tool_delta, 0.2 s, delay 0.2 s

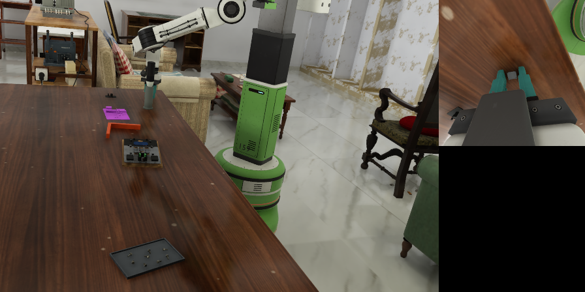R -288 617 2204, 0 100 0, 99 0 -15, 27. Base. Camera 629, 5 36 93, 99 -13 0

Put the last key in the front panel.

R500501495500500500473
